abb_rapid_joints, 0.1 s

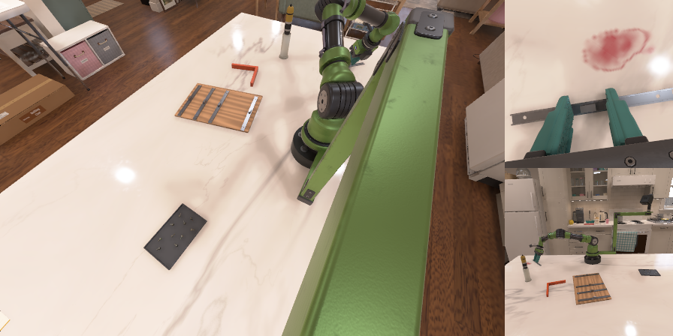R joints 58 70 -65 83 69 85 58, 26 -568 24, 33 -32 -89, -70 -71 0, 40. Camera 12 442 530, 24 -44 -87, -88 -48 0
MoveAbsJ [58.1,69.6,-65.5,82.8,69.1,84.7,58.4], vmax, fine, tool0;
g_MoveTo 39.8;

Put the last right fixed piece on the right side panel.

MoveAbsJ [57.9,69.5,-65.5,82.9,69.2,84.6,58.4], vmax, fine, tool0;
